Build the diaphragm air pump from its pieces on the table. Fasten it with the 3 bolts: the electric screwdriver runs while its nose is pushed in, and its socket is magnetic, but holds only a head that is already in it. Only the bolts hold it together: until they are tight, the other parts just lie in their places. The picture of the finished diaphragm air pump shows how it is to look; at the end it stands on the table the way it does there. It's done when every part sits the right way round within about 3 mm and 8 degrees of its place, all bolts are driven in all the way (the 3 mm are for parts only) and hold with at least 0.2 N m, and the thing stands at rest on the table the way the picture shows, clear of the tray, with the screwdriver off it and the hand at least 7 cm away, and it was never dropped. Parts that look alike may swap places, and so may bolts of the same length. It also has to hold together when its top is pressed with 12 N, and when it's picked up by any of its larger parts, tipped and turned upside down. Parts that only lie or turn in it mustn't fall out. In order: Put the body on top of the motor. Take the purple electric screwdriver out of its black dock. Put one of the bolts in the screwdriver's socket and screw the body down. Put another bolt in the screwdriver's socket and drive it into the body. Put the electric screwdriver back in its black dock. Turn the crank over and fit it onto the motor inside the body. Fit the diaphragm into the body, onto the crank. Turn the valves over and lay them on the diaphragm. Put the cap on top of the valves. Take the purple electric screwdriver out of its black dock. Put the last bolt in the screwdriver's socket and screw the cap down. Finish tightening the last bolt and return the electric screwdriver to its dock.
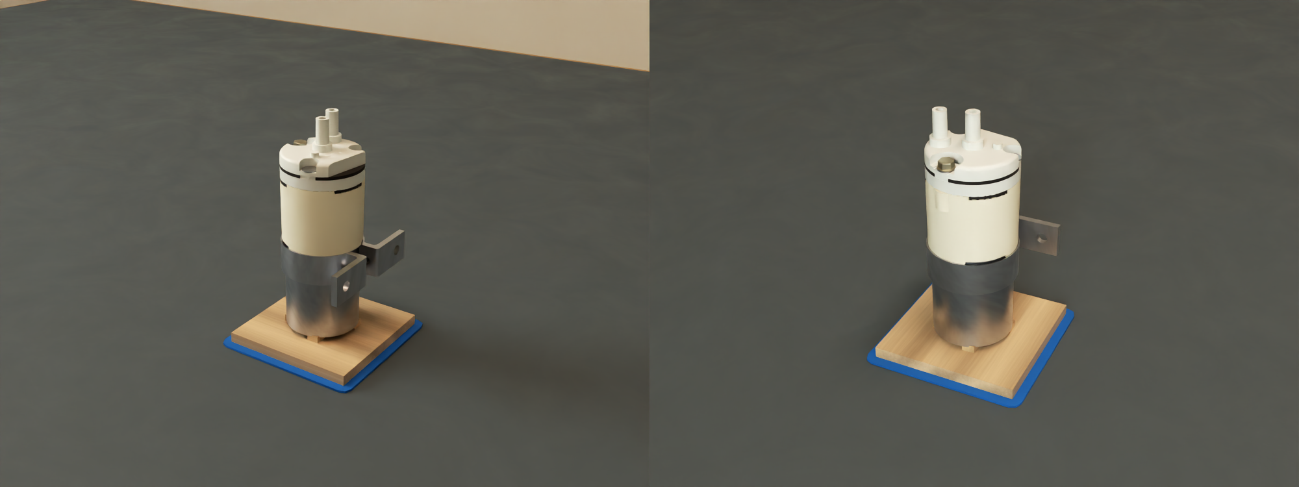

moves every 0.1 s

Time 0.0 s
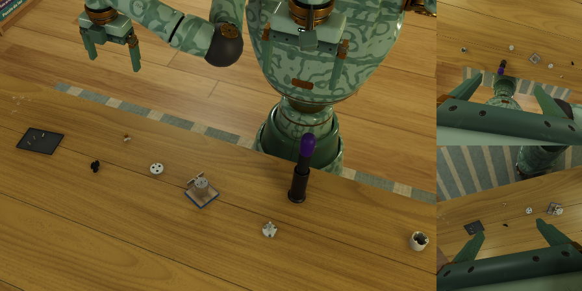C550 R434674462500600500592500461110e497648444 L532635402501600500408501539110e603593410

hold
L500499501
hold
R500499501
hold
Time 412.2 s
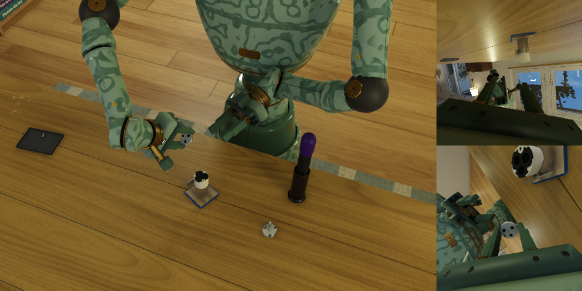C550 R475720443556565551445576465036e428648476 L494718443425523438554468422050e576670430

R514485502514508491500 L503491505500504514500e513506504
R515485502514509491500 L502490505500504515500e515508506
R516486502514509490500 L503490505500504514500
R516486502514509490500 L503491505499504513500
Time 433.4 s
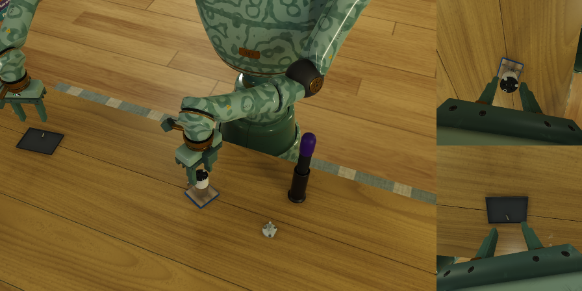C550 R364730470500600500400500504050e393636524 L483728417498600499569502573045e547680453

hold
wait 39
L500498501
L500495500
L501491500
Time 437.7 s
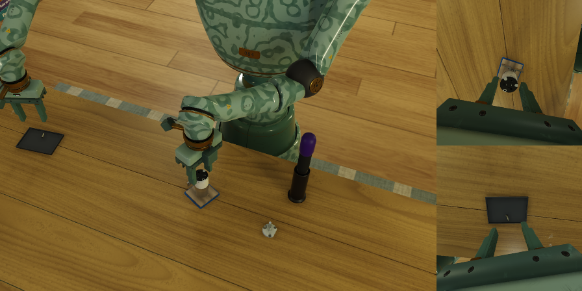C550 R364730470500600500400500504050e393636524 L483727417498600499569502573045e547681454

L501485500
L501483500
L500486501e494500504
L500492501
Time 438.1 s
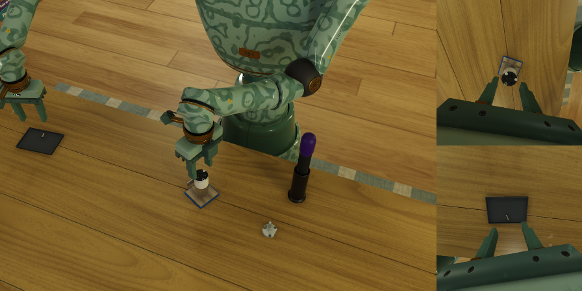C550 R364730470500600500400500504050e393636524 L483721417498600499569502572045e545680454

L500496501
hold
hold
hold
L500500500
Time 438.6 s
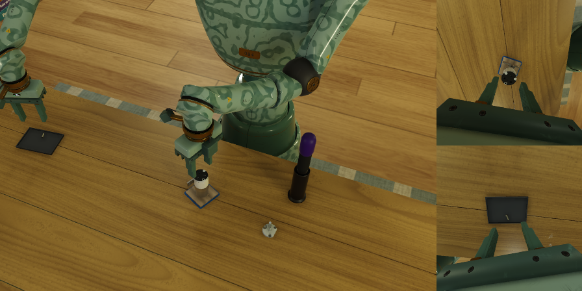C550 R364730470500600500400500504050e393636524 L483720417498600499569502573045e545681455

Le502499496
Le509496485
Le515491474
Le517486468
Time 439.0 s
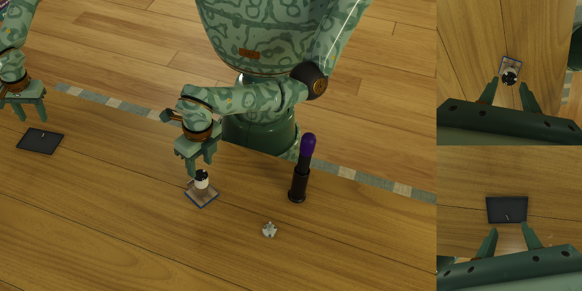C550 R364730470500600500400500504050e393636524 L483720417499600498569502572045e548679449

L501499500e516481467
Le514478469
Le511475471
Le508473473
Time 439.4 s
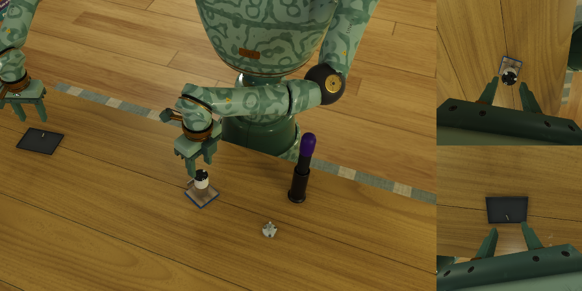C550 R364730470500600500400500504050e393636524 L483720417499600498569502572045e554670436

Le506470475
Le503468477
Le500467480
Le498467483
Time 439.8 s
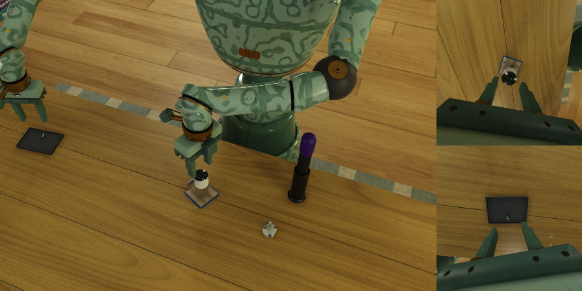C550 R364730470500600500400500504050e393636524 L483720417499600498569502573045e555657427

Le495466486
Le493465489
L500499501501500500500e490465492
Le491473495
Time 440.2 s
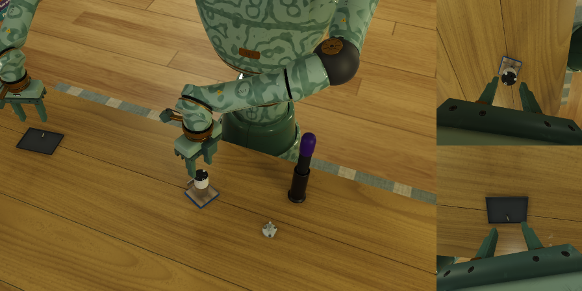C550 R364730470500600500400500504050e393636524 L483720417499600499569502573045e553642422

L501499499
hold
hold
hold
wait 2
